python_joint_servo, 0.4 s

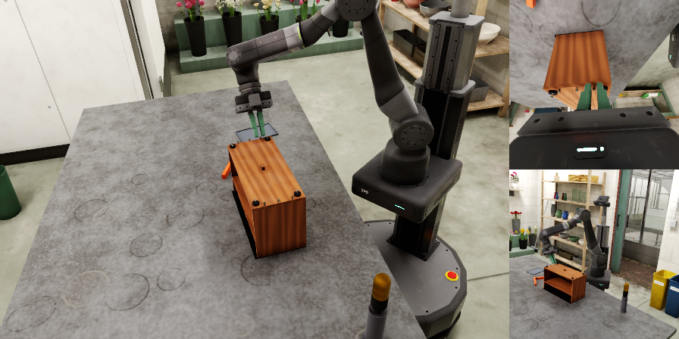R joints 53 32 75 34 88 63, 393 -325 195, 32 50 -80, -85 53 -1, 10. Torso joints 355. Base. Camera 1167 478 867, -55 -60 -59, -69 72 -8
arm.servo_j([0.921, 0.567, 1.303, 0.594, 1.542, 1.100])
arm.gripper.move(0.010)
torso.move(0.355)
base.move(0.000, 0.000, 0.000)

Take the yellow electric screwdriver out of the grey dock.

arm.servo_j([0.915, 0.541, 1.281, 0.584, 1.578, 1.113])
arm.gripper.move(0.050)
